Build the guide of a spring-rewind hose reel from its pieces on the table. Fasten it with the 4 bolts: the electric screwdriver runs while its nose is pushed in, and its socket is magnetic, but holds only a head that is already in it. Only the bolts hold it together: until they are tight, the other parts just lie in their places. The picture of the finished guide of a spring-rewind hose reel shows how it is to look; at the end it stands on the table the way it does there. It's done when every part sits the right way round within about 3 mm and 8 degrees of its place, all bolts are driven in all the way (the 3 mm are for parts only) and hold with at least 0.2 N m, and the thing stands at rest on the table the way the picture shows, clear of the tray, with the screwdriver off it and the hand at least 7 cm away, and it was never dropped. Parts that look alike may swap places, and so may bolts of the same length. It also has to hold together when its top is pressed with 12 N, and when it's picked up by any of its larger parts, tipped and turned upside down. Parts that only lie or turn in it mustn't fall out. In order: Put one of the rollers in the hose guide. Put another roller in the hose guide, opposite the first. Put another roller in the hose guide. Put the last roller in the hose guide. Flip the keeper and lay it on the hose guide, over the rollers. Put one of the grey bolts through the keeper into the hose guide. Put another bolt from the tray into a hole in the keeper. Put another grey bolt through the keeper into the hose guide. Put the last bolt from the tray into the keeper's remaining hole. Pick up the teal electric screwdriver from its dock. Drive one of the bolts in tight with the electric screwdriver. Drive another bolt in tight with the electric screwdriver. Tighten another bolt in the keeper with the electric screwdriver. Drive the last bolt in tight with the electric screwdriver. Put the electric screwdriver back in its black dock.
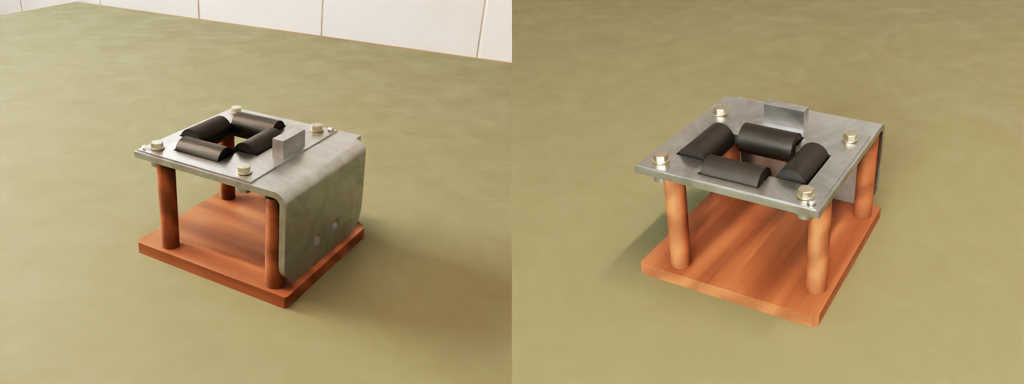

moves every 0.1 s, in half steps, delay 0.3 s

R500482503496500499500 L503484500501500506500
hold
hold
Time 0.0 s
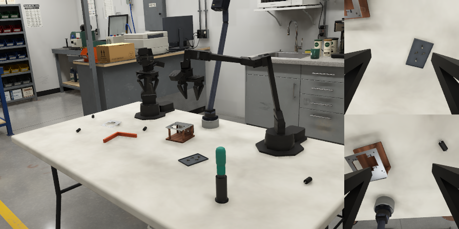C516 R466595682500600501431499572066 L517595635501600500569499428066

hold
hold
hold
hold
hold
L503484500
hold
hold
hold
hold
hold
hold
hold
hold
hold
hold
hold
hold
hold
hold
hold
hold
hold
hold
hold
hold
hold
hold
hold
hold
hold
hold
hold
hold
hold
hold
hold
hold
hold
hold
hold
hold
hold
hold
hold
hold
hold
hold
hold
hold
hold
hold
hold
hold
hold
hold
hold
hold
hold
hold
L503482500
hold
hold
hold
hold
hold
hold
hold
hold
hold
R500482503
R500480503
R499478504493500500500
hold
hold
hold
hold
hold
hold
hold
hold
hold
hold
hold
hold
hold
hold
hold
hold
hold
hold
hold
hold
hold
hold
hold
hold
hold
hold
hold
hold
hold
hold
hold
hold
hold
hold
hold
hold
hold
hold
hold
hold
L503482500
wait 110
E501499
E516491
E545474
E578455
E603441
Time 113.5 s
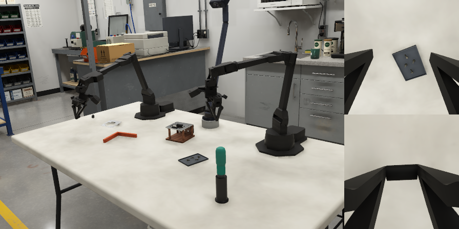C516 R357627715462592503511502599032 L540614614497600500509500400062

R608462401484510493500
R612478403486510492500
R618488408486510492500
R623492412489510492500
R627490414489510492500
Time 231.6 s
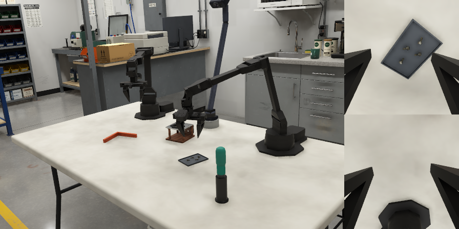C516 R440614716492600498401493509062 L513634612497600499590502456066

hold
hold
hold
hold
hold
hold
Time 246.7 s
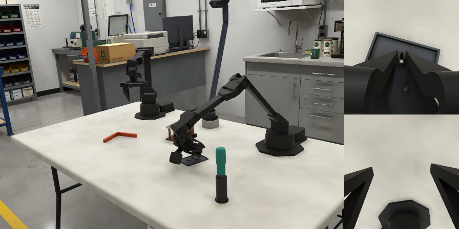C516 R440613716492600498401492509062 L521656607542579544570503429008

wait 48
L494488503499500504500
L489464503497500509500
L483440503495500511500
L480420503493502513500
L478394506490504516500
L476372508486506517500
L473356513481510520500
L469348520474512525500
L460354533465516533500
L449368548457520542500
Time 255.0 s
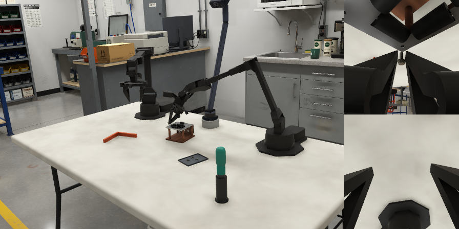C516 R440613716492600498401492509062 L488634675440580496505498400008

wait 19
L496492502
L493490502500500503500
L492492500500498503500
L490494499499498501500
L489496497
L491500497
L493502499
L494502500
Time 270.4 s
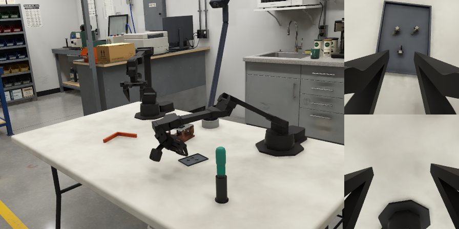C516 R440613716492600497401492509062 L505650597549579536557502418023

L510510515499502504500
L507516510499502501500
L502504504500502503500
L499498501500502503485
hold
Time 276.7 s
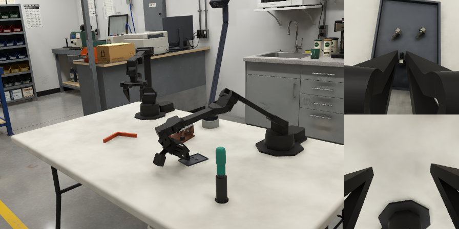C516 R440613717492600497401492509062 L509656600550579536556502417008

L471358519493508524500
L467348535492512531500
L463342547491516536500
L462350566490522543500
L462366580490526548500
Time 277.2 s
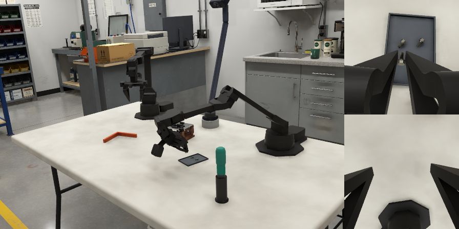C516 R440613717492600497401492509062 L507646602548581534554503416008

L461386596488530555500
L459404610489534561500
L459422624489538564500
L459434638490542568500
L464440642492546569500
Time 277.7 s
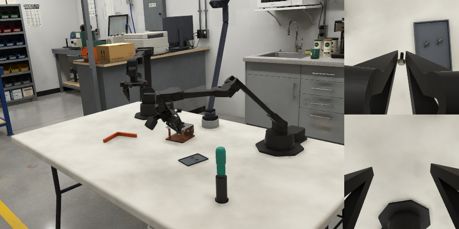C516 R440613717492600497401492509062 L501629614535591524541509409008

L468440644493546571500
L476442641496548571500
L485446640499548571500
L496448643500548569500
L507450646503546569500
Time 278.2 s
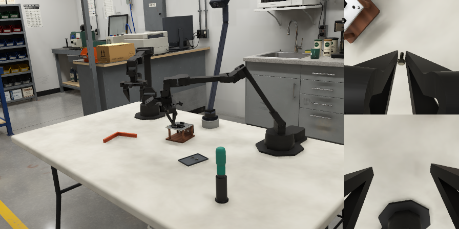C516 R440613717492600497401492509062 L492625641500599513507513401008

L517454644504546568500
L526462641506544566500
L527472625507540559500
L526482608508536552500
L526504583507528539500
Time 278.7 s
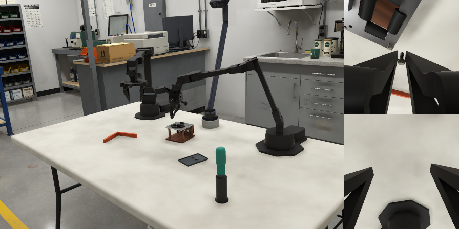C516 R440613717492600497401492509062 L492625669466592518471508404008

L524524559505520527500
L518526536503512517500
L509516520
L502508510
hold
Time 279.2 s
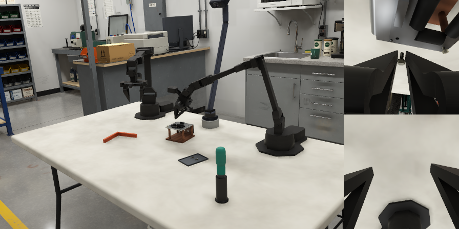C516 R440613717492600497401492509062 L497632686450582528452501412008

hold
hold
hold
hold
hold
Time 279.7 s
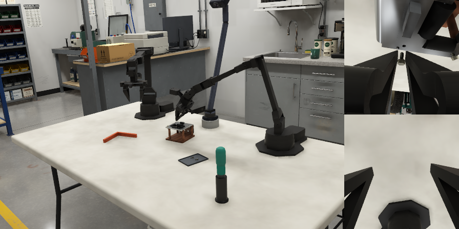C516 R440613717492600497401492509062 L498634688448580530451500413008

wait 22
L497492503
L494488500
L492490500501500501500
L489494500
L489498500500500500500
L489502500
L492504500
L492502500
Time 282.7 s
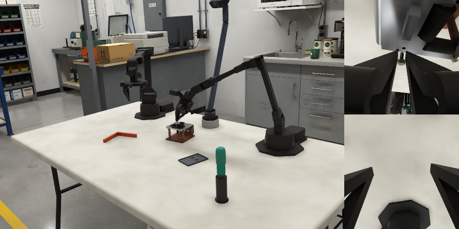C516 R440613717492600497401492509062 L498635688448580530450500413008

L492500500
L493502499
L494502500
hold
L499502499
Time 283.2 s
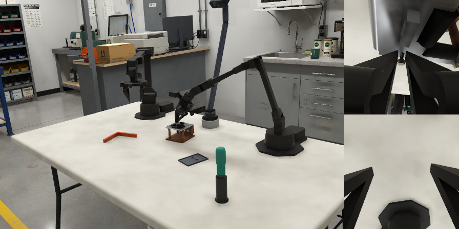C516 R440613717492600497401492509062 L497637688449581529450500413008

hold
hold
hold
hold
hold
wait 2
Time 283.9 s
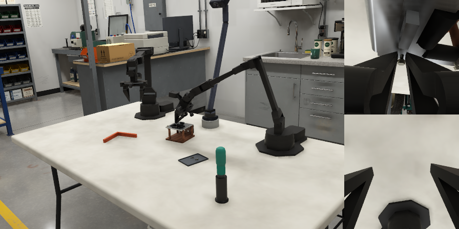C516 R440613717492600497401492509062 L497637688448580529450500413008

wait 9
L499492499501500501515
L497480503502500504500
L494470500503500506500
L490470496502498507489
hold
hold
L494470503503500506503
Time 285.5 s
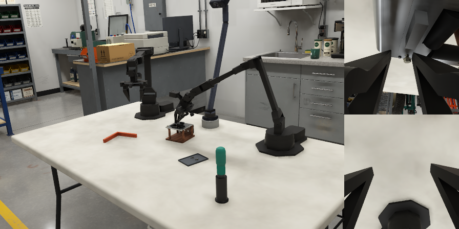C516 R440613717492600497401492509062 L497637689449580530449500414023

hold
L494464503504500507500
L494450500506500508500
L493434499
L491424497506500511500
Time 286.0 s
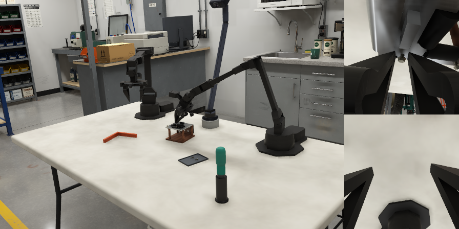C516 R440613717492600497401492509062 L497637688448580529450499413014

L490412496507496510500
L490404487511488508500
L489402471517476502517
L489404445527456495500
L488410420537438488500
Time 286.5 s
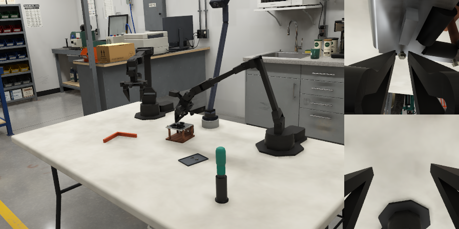C516 R440613717492600497401492509062 L497635687449581529450500413014

L491416397545418482500
L493426377553402479500
L501438366556392476500
L507448360559386476500
L512454360559384479500
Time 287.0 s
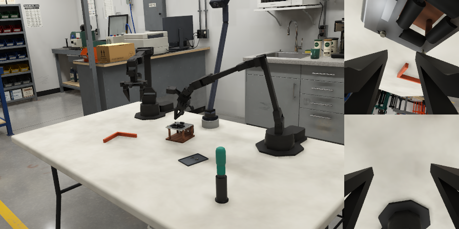C516 R440613717492600497401492509062 L496627677449582526480518404031

L520460361559384479500
L527466365559382482500
L534472372558382483500
L540476377558382486500
L546478383556382487500
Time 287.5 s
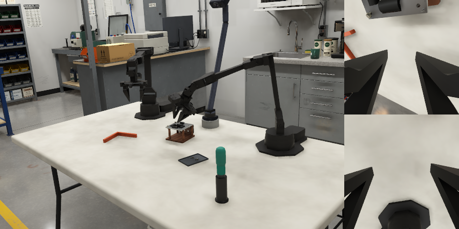C516 R440613717492600497401492509062 L497624654449584518550546426031

L550480384558380489500
L553482387556382490500
L550488393554384493500
L547500401549390495500
L546528414545400493500
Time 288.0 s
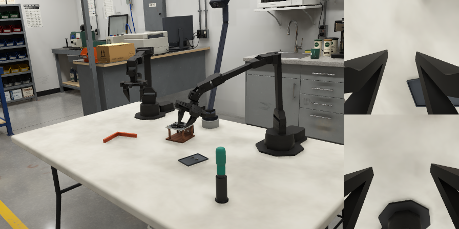C516 R440613717492600497401492509062 L504626628452587510587546516031

L544550423541408492500
L540564433535418495500
L536570443530428495500
L533572454524440495500
L532564464520450497500
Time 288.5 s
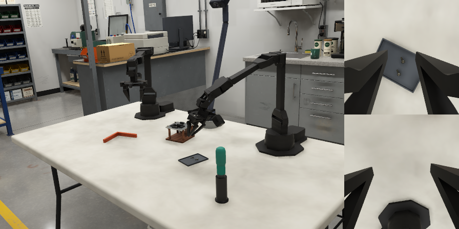C516 R440613717492600497401492509062 L514632609455589505551521583031

L525550474513462498500
L518534481508474500500
L510520487506484500500
hold
hold
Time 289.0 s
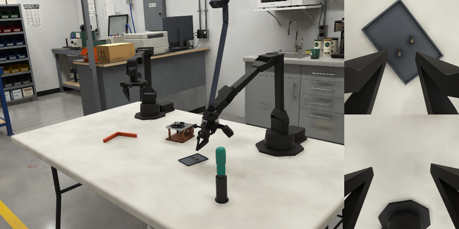C516 R440613717492600497401492509062 L520645601457590502514505599031

hold
hold
hold
hold
hold
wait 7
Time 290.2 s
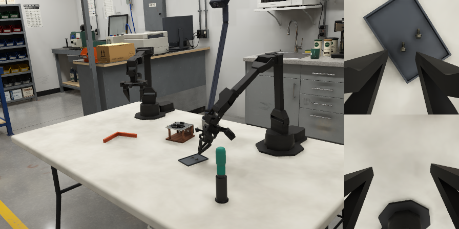C516 R440613717492600497401492509062 L522647599457590501508502600031

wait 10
L499498499
hold
hold
hold
hold
hold
hold
hold
hold
hold
L499500499500500503484
L493508502
L487518502500502506500
L483530503499502507500
L482538505497504509500
L485536505499502507500
L490532502
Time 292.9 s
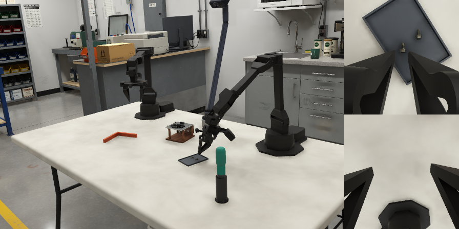C516 R440613717492600497401492509062 L521649599457590501508502600015

L494522500
L497514500
hold
hold
L500504500500500500486
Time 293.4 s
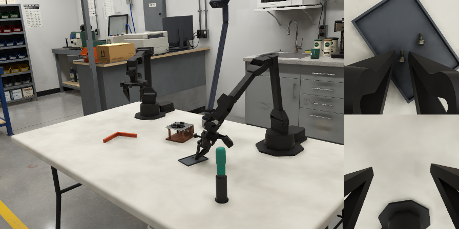C516 R440613717492600497401492509062 L518655600453588502510503599015

hold
hold
hold
hold
hold
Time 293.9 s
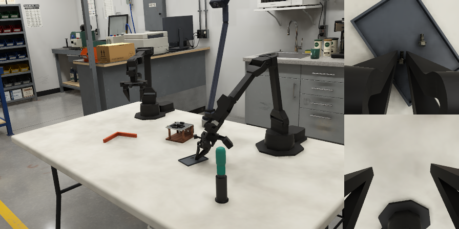C516 R440613717492600497401492509062 L518655600453588502510503599009

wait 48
L496486499500500503500
L486462495497500509500
L480438498496504510500
L476418502495510511500
L473394510490522513500
L474376522485538513500
L472364532476558513500
L473354540469576515500
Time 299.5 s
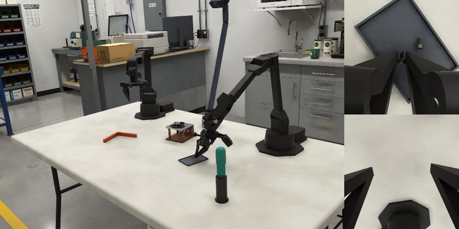C516 R440613717492600497401492509062 L517651600453588502512504599008

L473360546462590516500
L474370553459600519500
L474402559458610521500
L475438564459618522500
L473462568458622526500
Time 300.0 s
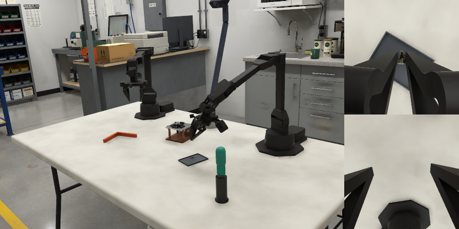C516 R440613717492600497401492509062 L514632607452587510554520582008

L470474571458622529500
L469482573460622533500
L471484574461622535500
L473484574461622540500
L475486576463620545500
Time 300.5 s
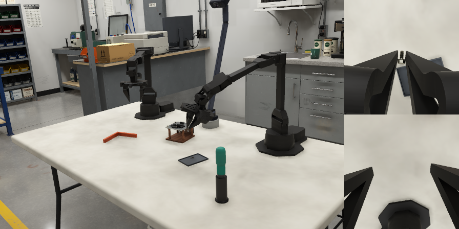C516 R440613717492600497401492509062 L510625617454586522589543517008

L476486577464620549500
L479490580467618552500
L478490581469616556500
L479490583472614559500
L482492580473612563500
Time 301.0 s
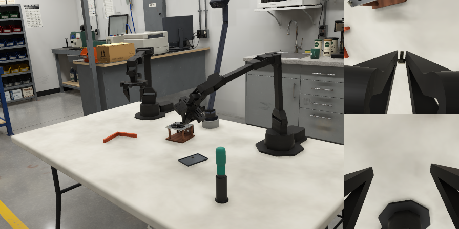C516 R440613717492600497401492509062 L506624633458582539545556430008

L485494577473608566500
L486498575476604568500
L486504575477600570500
L490516571482592565500
L493528562484578557500
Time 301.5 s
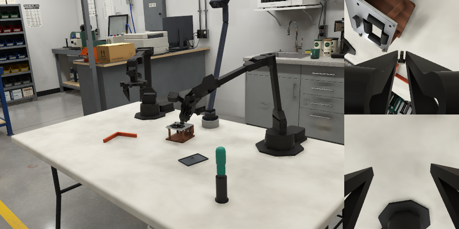C516 R440613717492600497401492509062 L504624647463575554459539418008

L495534548488560547500
L498536534492542534500
L500534520496526521500
L502528510
L500518506
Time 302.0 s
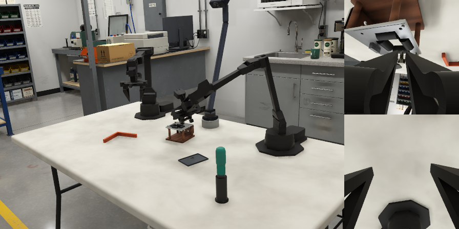C516 R440613717492600497401492509062 L503630659468569565411502454008

L499510504500500503500
hold
hold
hold
L500496503
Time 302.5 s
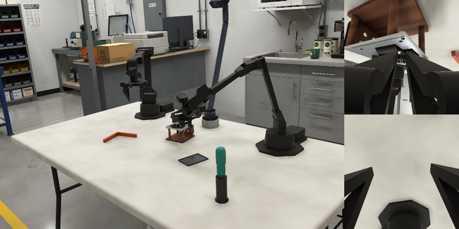C516 R440613717492600497401492509062 L503635661469568566408495462008

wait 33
L494492503500502500500
L494494503499504501500
L496496504
L497500506499504501500
L497506506
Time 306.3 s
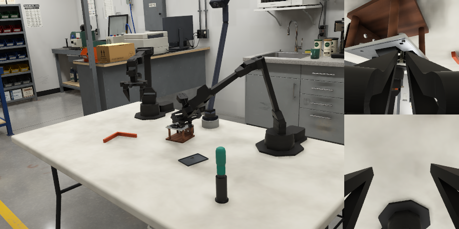C516 R440613717492600497401492509062 L503635661469568566408495462008

L499508504500502500500
L497508503
L497506503
hold
hold
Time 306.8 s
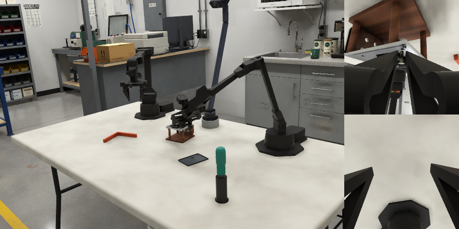C516 R440613717492600497401492509062 L503637661471570566407496463008

hold
hold
hold
hold
hold
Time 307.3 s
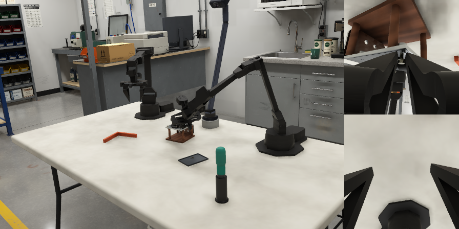C516 R440613717492600497401492509062 L503638661471570566407496464008

hold
hold
hold
hold
hold
hold
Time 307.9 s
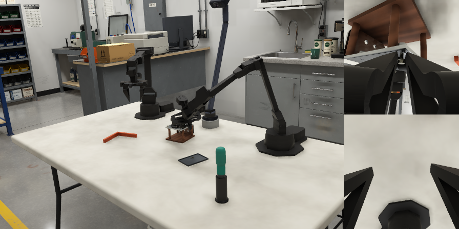C516 R440613717492600497401492509062 L503638661471570566407496463008

hold
L500498503500500503514
L497492503
L496480502500500506497
L496476502
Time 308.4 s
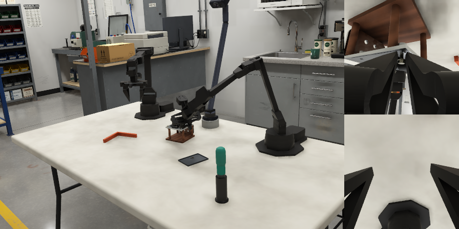C516 R440613717492600497401492509062 L503638661471569566407496463008

hold
hold
L496476502500500506504
hold
hold
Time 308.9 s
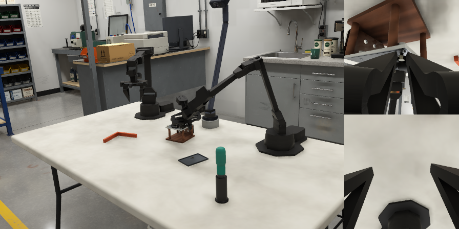C516 R440613717492600497401492509062 L503638661471569566407496463010

L494466500
L493450499502500510500
L493438499
L491428497
L491416492502494507500
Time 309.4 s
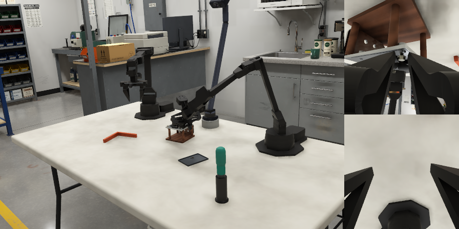C516 R440613717492600497401492509062 L503638661471569566407496463013

L493412487503484500517
L494412478507468487500
L498414468509454476500
L499424455513434463500
L502434446517418453500
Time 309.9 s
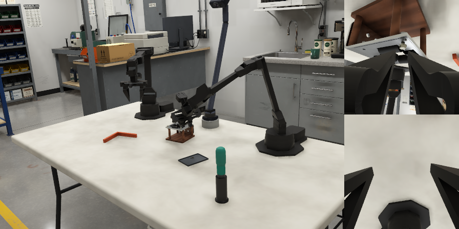C516 R440613717492600497401492509062 L503634660471570565408499460013

L503442439520406447500
L506450433523398444500
L508458431524392446500
L510464429526388447500
L511466430527388451500
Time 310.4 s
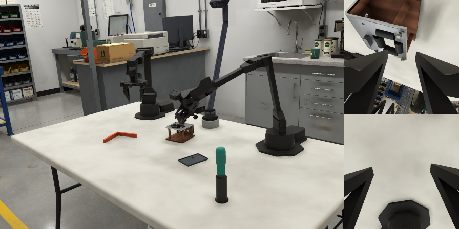C516 R440613717492600497401492509062 L504627652467575558440531426030

L513466429530386454500
L511466428532384458500
L511468428532382461500
L513470429533380465500
L515472429533378468500
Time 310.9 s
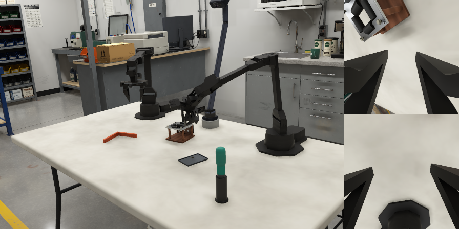C516 R440613717492600497401492509062 L506626641463581545516554417030

L517474430535376472500
L518476429538376475500
L518478432538376481500
L520482433538378484500
L518502435538382486500
